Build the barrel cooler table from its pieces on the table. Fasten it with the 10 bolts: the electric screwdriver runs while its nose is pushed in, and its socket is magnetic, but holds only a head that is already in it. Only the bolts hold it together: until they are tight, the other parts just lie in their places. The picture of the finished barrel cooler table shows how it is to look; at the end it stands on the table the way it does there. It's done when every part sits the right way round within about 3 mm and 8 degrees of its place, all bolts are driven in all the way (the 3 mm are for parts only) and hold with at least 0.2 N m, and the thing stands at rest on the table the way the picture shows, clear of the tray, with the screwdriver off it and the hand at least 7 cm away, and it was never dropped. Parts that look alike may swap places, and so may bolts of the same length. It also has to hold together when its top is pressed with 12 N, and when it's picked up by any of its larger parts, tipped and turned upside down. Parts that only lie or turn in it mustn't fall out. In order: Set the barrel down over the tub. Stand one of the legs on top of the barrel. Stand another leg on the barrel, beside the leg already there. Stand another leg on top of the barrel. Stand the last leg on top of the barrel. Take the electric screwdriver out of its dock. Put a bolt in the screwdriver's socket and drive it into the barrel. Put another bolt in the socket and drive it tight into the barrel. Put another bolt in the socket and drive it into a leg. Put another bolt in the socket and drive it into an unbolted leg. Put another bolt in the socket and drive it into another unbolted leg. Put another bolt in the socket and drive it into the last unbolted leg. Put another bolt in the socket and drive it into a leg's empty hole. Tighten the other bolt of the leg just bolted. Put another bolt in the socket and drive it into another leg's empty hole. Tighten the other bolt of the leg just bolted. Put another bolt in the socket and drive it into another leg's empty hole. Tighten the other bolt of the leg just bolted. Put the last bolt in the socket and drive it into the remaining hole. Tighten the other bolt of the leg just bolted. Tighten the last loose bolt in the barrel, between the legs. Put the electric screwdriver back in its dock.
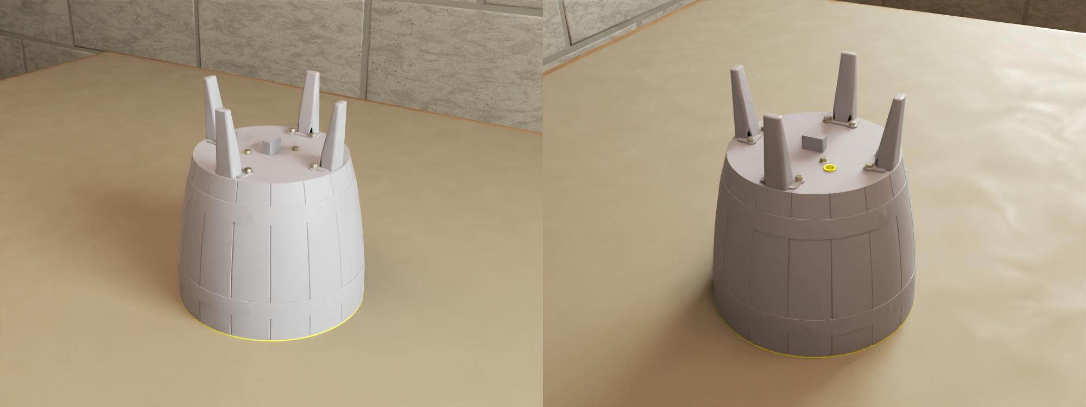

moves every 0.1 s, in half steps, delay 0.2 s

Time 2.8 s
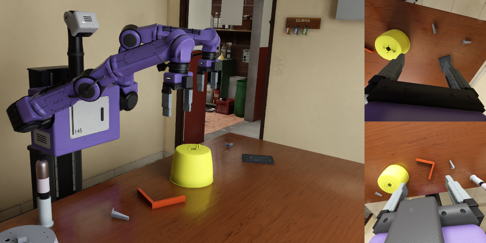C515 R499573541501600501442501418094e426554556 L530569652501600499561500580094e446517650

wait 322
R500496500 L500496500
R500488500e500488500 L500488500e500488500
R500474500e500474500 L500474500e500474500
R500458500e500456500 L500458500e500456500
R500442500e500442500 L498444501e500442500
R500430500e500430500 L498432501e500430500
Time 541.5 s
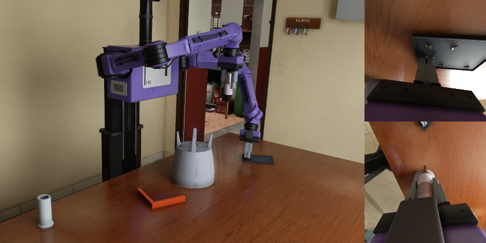C515 R551565634499600501582501443035e478529599 L583651665487589456596500472002e571545746

L490450492510482516500
L487462489514474523500
L482470486517468527500
L480476487518466530500
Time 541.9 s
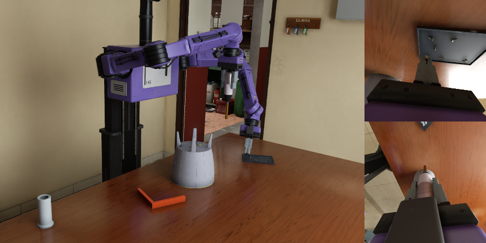C515 R551565634499600501582501443035e478529599 L582645665486590458597504476002e571541747

L480478487518464530500
L480478489519464532500
L480478487519464532500
L482478486519464532500
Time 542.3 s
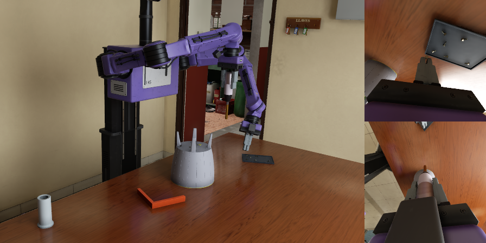C515 R551565634499600501582501443035e478529599 L580640662479591463598520495002e570537742

L481480484518464530500
L481480484520464530500
L479478485520464530500
L479478485518464530500
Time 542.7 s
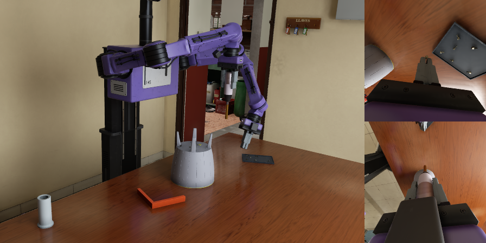C515 R551565634499600501582501443035e478529599 L577637660469590468590538520002e570536737

L479478485518464530500
L481480484518464530500
L481480484519464532500
L481478484519464532500e499508488
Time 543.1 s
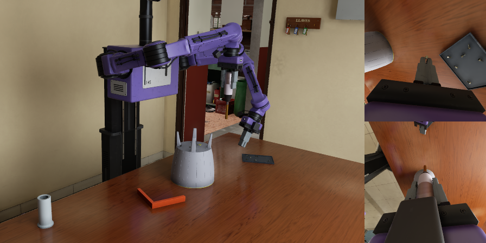C515 R551565634499600501582501443035e478529599 L574634657462588471579548539002e570535734

L479478485519464532500
L479476485518464530500
L479476483518464530500
L479476485518464530500
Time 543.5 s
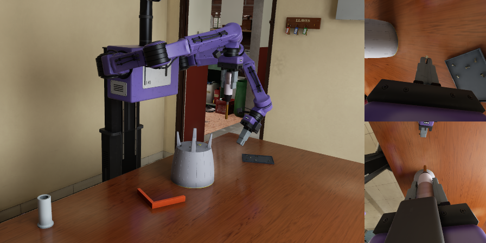C515 R551565634499600501582501443035e478529599 L572631655452583471560555559002e569536731

L481476482518464530500
L481478484518464530500
L483476482518464530500
L483476482518464530500
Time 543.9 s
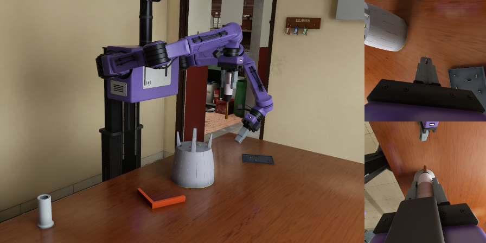C515 R551565634499600501582501443035e478529599 L569627652444577469534555576002e569536729

L481476482518464530500
L481476482518464530500
L481476482519464532500
L483476482519464532500
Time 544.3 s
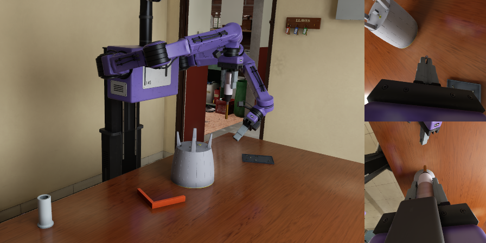C515 R551565634499600501582501443035e478529599 L567624649439571466512551585002e569536729

L485476481519464532500
L485476481518464530500
L485476481518464530500
L483478482518464530500
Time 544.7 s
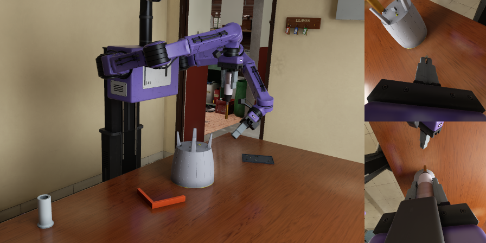C515 R551565634499600501582501443035e478529599 L564620647434564460486542590002e569535729

L483478482518464530500
L485478481518464530500
L487476481518464530500
L487476481518464530500
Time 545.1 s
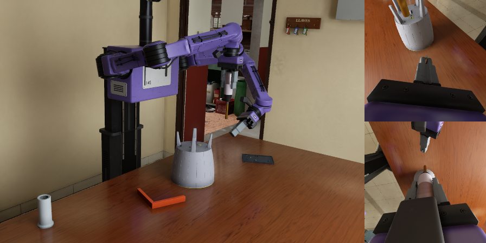C515 R551565634499600501582501443035e478529599 L562617644433558453462528588002e569535729

L484476479518466530500
L477474475515470527500
L470470471512476522500
L464466466507484513500
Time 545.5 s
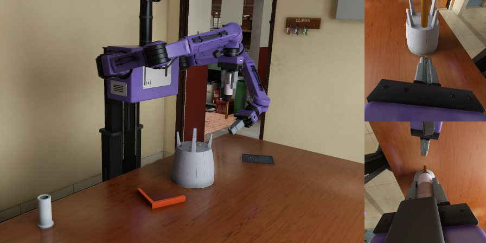C515 R551565634499600501582501443035e478529599 L560614641434552446442511581002e569533731

L463468468
L471474477
L484482486
L495488495
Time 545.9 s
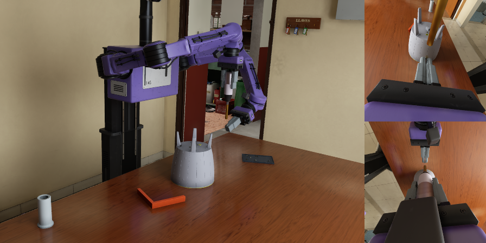C515 R551565634499600501582501443035e478529599 L555609636435549441433500574002e568530730

L499492498
hold
hold
L498498501
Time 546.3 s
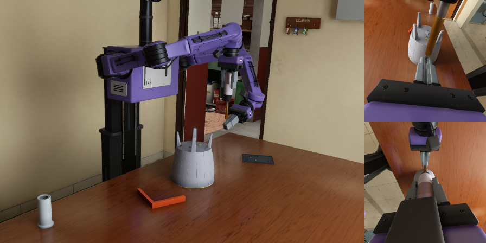C515 R551565634499600501582501443035e478529599 L553607635435549441433500574002e568529730

hold
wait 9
R498498501
R492506500
R485514500
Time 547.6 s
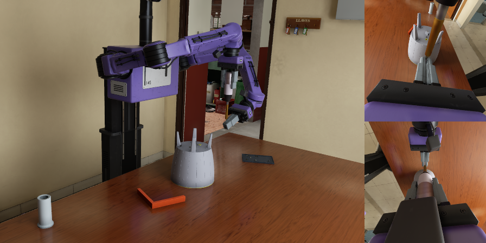C515 R551565634499600501582501443035e478529599 L553606635435549441433500574002e568528730

R487516497 L500500500
R491514498
R496510499 L500498500
R498508501
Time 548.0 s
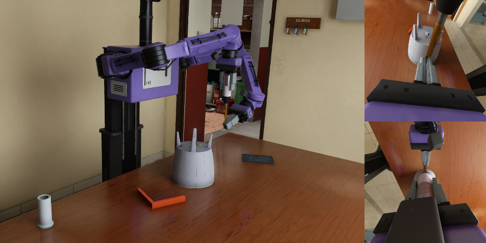C515 R550568634499600501582501443035e477531598 L553606635435549441433500574002e568528730

R500506500
R500506500 L498500501
R500508500
R500508500
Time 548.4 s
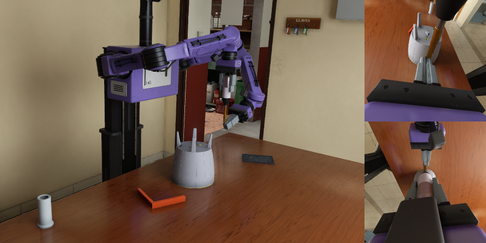C515 R549569634499600501582502443035e476532597 L553606635435549441433500574003e568528730

R500508500
L500494500497500503500
L498494501490500511500
R498504501 L498494499480500520500
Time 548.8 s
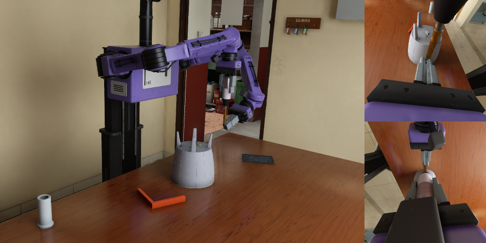C515 R549570634498600501582502443035e477532597 L553607635435549442433500574003e568528730

L495498497474500527500
L497498497469500533500
L497498497468500535500
L497496497468498535500
